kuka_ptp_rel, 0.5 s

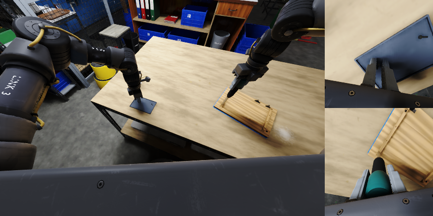R joints 127 48 -132 110 -70 18 -36, 485 -392 180, 0 0 -100, 3 -100 0, 36. L joints 98 10 -124 87 -58 10 -84, 553 128 15, 0 0 -100, -94 -33 0, 12. Torso joints 654. Base. Camera 119 -3 576, 54 -3 -84, -5 -100 0

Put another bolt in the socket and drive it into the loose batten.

R: PTP_REL {A1 -0.18, A2 -0.09, A3 -0.01, A4 -0.24, A5 0.09, A6 -0.03, A7 -0.12}
R: GRIP(0.7)
L: PTP_REL {A1 2.20, A2 2.15, A3 0.65, A4 3.14, A5 -1.00, A6 0.39, A7 0.42}
L: GRIP(17.0)
